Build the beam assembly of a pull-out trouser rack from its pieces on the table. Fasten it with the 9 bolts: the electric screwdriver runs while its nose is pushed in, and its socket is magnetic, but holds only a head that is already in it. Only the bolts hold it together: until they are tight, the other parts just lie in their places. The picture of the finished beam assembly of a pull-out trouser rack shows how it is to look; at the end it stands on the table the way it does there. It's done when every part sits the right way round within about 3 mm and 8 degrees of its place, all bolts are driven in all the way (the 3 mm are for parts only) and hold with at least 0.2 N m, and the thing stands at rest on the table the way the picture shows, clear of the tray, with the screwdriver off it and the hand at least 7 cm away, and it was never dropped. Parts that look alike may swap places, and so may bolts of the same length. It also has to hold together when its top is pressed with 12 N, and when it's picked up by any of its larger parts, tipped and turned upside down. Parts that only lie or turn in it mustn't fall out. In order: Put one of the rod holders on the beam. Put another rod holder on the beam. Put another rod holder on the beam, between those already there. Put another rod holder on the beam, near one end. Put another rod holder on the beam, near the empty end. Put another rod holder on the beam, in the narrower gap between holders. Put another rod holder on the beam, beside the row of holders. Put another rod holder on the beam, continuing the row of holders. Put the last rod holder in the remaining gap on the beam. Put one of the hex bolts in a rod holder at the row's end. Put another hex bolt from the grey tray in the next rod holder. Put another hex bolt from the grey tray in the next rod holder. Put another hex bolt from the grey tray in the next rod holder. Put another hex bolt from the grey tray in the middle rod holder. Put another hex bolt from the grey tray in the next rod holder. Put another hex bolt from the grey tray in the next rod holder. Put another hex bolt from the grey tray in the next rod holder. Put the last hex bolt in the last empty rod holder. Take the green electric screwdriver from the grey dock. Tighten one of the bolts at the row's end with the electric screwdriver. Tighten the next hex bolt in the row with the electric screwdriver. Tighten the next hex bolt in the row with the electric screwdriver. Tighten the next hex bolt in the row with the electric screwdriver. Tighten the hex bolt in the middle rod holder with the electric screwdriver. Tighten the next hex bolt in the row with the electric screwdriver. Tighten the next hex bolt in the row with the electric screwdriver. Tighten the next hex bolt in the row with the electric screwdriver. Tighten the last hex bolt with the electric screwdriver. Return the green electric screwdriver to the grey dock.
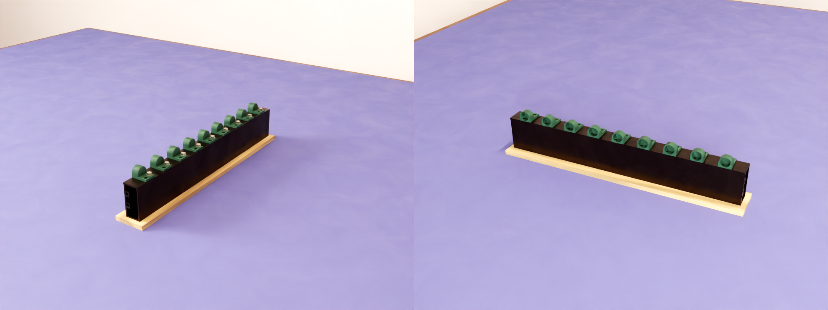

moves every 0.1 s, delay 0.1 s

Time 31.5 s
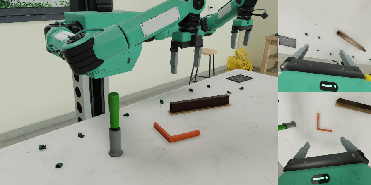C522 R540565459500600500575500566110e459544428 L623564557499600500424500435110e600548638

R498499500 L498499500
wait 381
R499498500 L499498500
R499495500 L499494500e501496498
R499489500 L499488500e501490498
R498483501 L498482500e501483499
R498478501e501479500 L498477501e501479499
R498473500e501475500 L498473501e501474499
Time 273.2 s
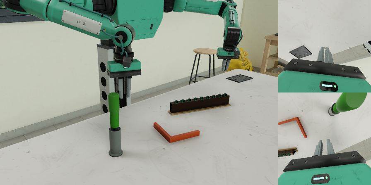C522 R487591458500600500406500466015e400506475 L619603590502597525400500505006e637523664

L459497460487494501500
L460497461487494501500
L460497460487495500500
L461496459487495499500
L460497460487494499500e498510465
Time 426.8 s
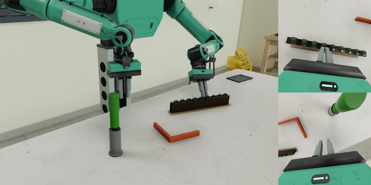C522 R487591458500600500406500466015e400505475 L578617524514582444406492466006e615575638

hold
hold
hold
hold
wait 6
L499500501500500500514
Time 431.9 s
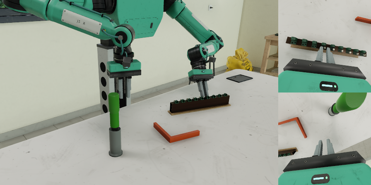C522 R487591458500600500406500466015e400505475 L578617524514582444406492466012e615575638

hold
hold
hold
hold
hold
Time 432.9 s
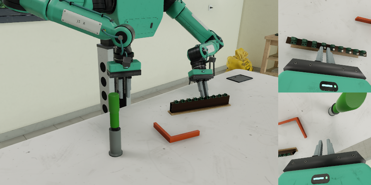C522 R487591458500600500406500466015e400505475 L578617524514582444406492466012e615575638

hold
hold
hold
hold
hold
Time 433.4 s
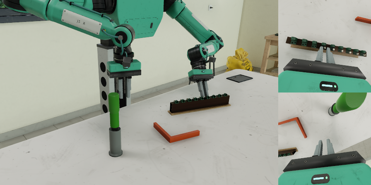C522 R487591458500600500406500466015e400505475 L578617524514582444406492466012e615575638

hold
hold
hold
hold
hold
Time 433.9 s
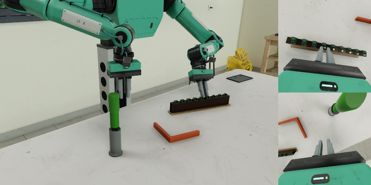C522 R487591458500600500406500466015e400505475 L578617524514582444406492466012e615575638

hold
hold
hold
hold
hold
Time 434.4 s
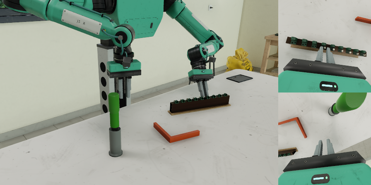C522 R487591458500600500406500466015e400505475 L578617524514582444406492466012e615575638

hold
hold
L500496501
L500490501
L503482507501498502500
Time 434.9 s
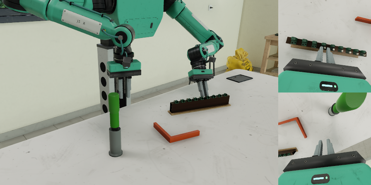C522 R487591458500600500406500466015e400505475 L578616524514582444406492466012e615574637

L509474516502495506500
L517473527503490510500
L525479537505486513500e515482531
L529486544506484516512
L530489546507483517500
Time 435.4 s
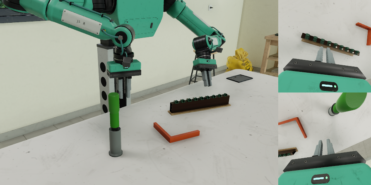C522 R487591458500600500406500466015e400505475 L587605537509587451415481451012e621566650

L529492546507483517500
L529493544507483517500
L529495544506483517500
L529497544506483517500
L529500544507484517500e502469541
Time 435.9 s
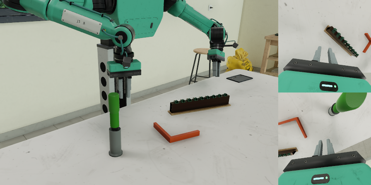C522 R487591458500600500406500466015e400505475 L601601558496592461440467427024e624557670

L528500544507484517500
L527501544507483517500
L527502544506483517500
L528503544506484516500
L529504544506484516500
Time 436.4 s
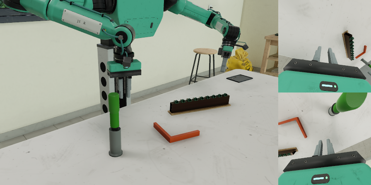C522 R487591458500600500406500466015e401504475 L615602580478592468477463410024e623541690

L528505545507484516500
L528506544507484516500
L527507544506484516500
L526508542506484516500
L526510542506484516500
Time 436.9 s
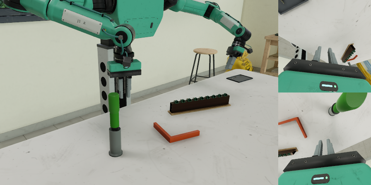C522 R487591458500600500406500466015e401504475 L631605603460586469514473405024e620527702

L527513542506484516500
L527517542506485515500
L524521540506486514500
L519525533506488512500
L514526523504491509500
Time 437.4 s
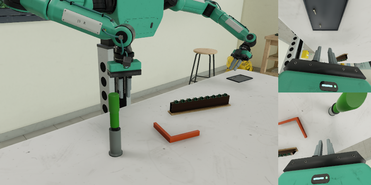C522 R487591458500600500406500466015e401504475 L645613625446576465546492412024e619526704

L508523513502495505500
L503517506501498502500
L500509502501499500500
hold
L499500501
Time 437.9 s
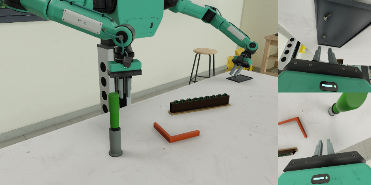C522 R487591458500600500406500466015e401504475 L650623631442572462554500416024e619535701

hold
hold
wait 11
L499500500500500500487
L500501499
L500502499
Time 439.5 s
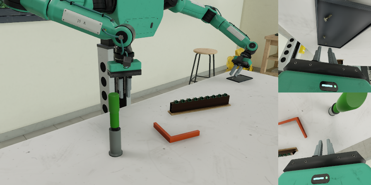C522 R487591458500600500406500466015e401504475 L650624632443573463555500416018e619535701

L499503499
L498505500
L499505500
L499504500
hold
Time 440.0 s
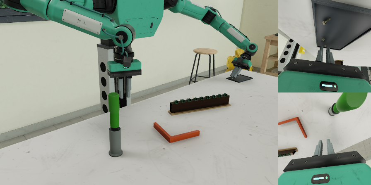C522 R487591458500600500406500466015e401504475 L650626631443573463555500416011e619537700

L499501501
L500501501
L499502501
L499502501
L499502501
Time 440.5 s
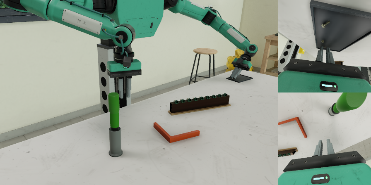C522 R487591458500600500406500466015e401504475 L650628631443573463555500416011e619538700

L499502500
L499499500
hold
hold
hold
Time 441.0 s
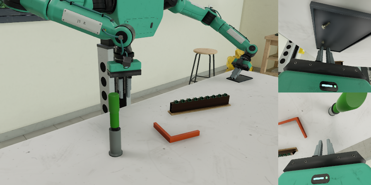C522 R487591458500600500406500466015e401504475 L650628631443573463555500416011e619538700

hold
hold
L499499501500500500489
hold
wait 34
L499496500
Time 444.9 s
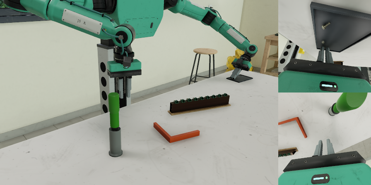C522 R487591458500600500406500466015e401504475 L650628631443573463555500416006e619538700

L499490500
L498480497501502499500
L493469491502505497500
L487464481503509494500
L482466472504514490500
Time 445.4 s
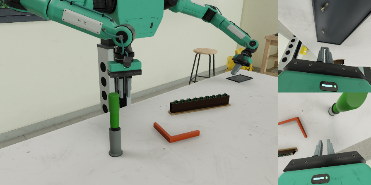C522 R487591459500600500406500466015e401504475 L648619629443575467550500414006e619533701

L479473465504517488500
L477479461504518486500
L475484458504519485500
L474486458503520485500
L473488457501520485500
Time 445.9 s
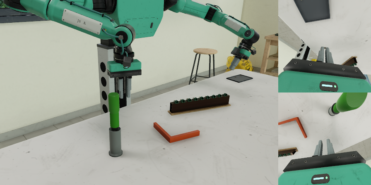C522 R487591458500600500406500466015e401504475 L637607609456589490520499402006e622533698

L472490457500520484500
L471491456499521484500
L471492455497521484500
L472493455496521484500
L472495456495522483500e506519459
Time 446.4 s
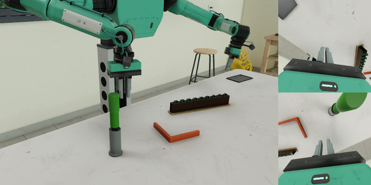C522 R487591458500600500406500466015e401504475 L622603586482598500482496402006e626545681

L471496456493522484500
L471498455492522484500
L470500453490523485500
L470502451489524486500
L471504451488523487500
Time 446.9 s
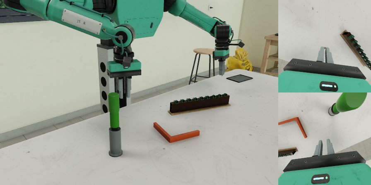C522 R487591458500600500406500466015e401504475 L607602561509599487443495418006e627555660

L471504452486523487500
L469506453485524488500e493513473
L469510454485524490500
L472514459485522492500
L478518467487518494500
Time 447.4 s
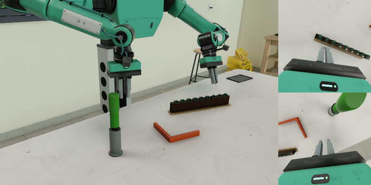C522 R487591458500600500406500466015e401504475 L590607534517587454411494455006e622565642

L486519478491512496500
L493516489495507499500
L498511497
L501505500499500500500
hold
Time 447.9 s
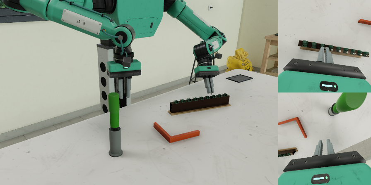C522 R487591458500600500406500466015e401504475 L586613527514582445406493466006e619569641

L500500502500500500500
hold
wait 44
L501501501
L502502501
L501502501
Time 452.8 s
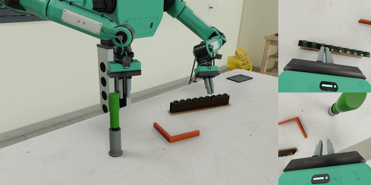C522 R487591458500600500406500466015e401504475 L586614527514582445406493466006e619569641

L500501501
L500502501
L500502501
L500502501
L500502502
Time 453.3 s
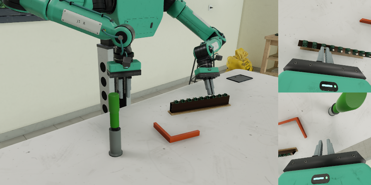C522 R487591458500600500406500466015e401504475 L587616527514582445406493466006e619570641

L500503502
L500503501
hold
hold
hold
